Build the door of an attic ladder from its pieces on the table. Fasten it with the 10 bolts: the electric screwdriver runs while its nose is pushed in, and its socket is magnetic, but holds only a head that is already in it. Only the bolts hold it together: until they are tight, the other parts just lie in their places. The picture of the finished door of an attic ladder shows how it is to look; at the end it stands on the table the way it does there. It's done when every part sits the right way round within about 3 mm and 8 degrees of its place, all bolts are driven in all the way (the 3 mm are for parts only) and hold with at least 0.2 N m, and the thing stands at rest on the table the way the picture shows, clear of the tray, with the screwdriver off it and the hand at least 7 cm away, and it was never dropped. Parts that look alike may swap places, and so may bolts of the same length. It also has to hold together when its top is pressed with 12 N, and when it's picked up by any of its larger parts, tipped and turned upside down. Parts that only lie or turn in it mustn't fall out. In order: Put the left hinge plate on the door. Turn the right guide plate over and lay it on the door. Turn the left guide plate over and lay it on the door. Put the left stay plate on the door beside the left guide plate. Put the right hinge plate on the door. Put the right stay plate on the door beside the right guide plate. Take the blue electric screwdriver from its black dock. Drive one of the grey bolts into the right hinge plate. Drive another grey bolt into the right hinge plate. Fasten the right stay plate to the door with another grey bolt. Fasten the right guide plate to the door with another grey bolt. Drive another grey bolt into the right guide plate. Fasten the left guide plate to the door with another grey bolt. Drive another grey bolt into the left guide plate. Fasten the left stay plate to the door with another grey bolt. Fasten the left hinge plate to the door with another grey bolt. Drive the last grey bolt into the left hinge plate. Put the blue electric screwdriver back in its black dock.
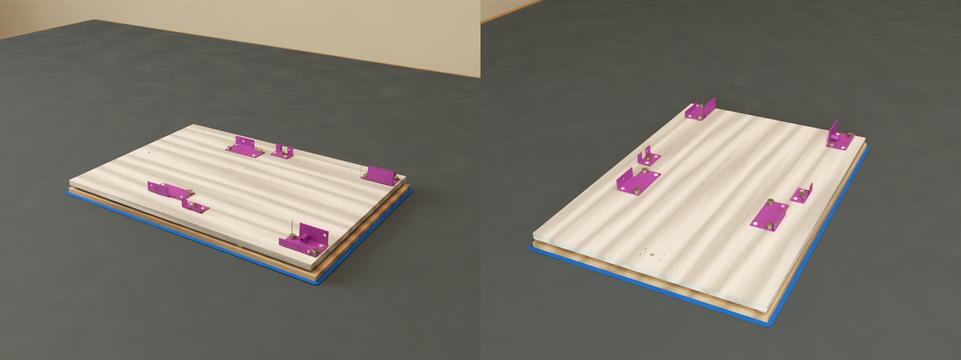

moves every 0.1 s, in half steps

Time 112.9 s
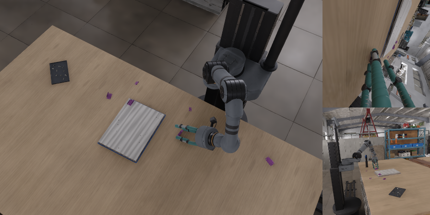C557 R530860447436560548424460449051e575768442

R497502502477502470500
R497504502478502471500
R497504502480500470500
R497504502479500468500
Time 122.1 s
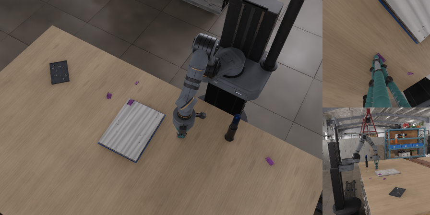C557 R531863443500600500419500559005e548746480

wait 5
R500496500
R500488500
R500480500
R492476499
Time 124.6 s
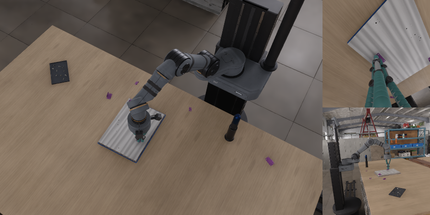C557 R482858435499600501412499547005e521763473

hold
hold
hold
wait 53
R500502500
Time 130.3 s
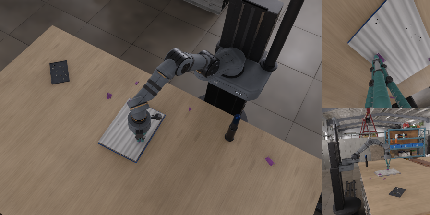C557 R482858435499600500412499547005e521763474

R502504499501498502500
R502504499
R500504497501496502500
R500506500
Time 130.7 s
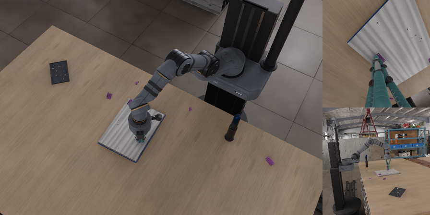C557 R482859434498600501411498545005e521763473

R500506500
R500504500
hold
R500502500
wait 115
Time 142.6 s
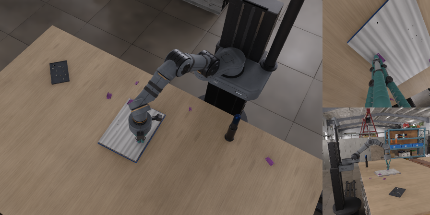C557 R482859434498600501411498545005e521763473

R500502500500500500507
hold
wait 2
R500500500
R500498500
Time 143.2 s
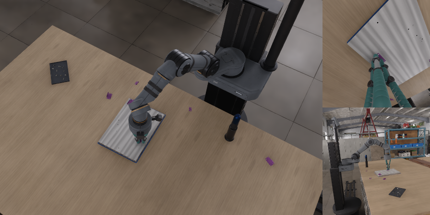C557 R482860434498600501411498545013e521763473

R500492500
R500482500
R502474499500500500540
R509470496500498500540
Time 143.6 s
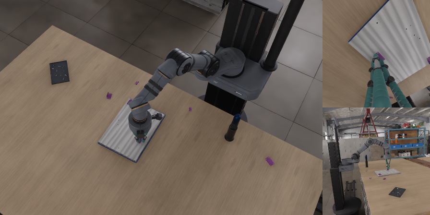C557 R482856434498600501411498545016e522762473

R524472492500496500540
R546478485500494500539
R568484477500492500500
R582490473500490500500
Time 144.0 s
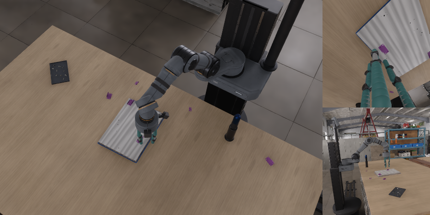C557 R489851432498600500409498542048e529757474

R592494469502488499500e547480493
R596494468502486499500
R597496470502486499500
R599496469500486497500
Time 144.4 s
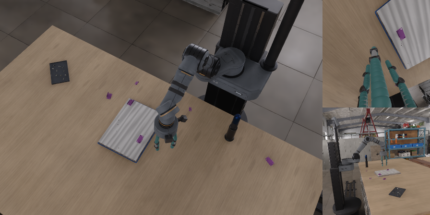C557 R512850424497600501405497532064e540753472

R599494469500488497500
R597494470499488498500
R599494469499486498500
R599494469500486497500
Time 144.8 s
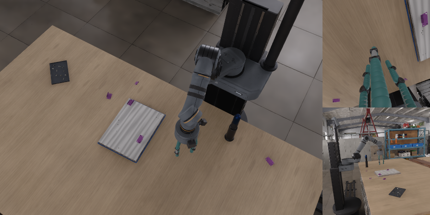C557 R534849418498600500402498522064e551750469

R599496469502486499500
R597496470502486499500
R596494471500488497500
R596494471499488498500
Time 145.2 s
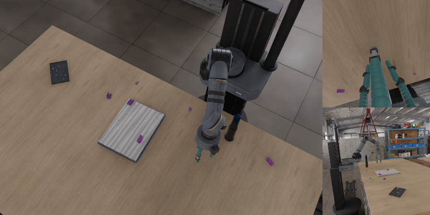C557 R553848412498600500401498513064e562749464

R597494470499486498500
R599494469499486498500
R598498471500486500500
R598502481502484499500
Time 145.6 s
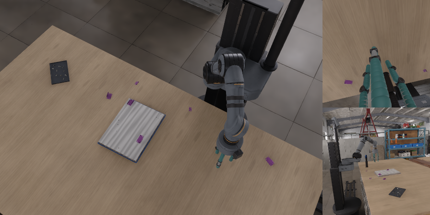C557 R577846404499600500400499502064e574750459

R600506493500480497500
R598508504499478498500
R599512516499476498500
R598516521500476500500
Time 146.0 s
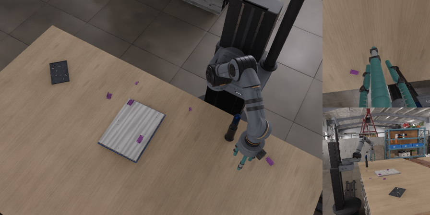C557 R599848405500600500401500485064e585751457

R597518520500476500500
R597520520499474498500
R598520521499474498500
R596520521500476500500
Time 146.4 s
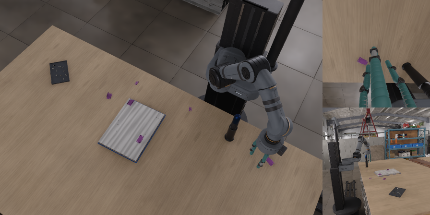C557 R618852409499600500405499469064e597752457

R589520519502478499500e551520495
R574522515500480497500
R551524512499486498500
R530522507500492500500
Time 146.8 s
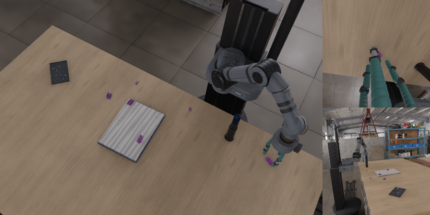C557 R637858413499600500412499453064e607756455

R514518502
R502510499
R499504498499500498500
hold
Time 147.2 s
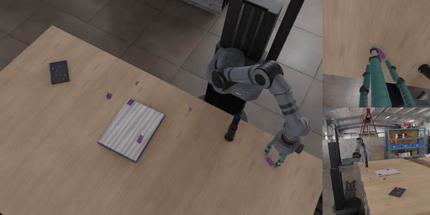C557 R639860413499600500412499452064e609757455

hold
hold
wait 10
R500502500
R501506502500498500500
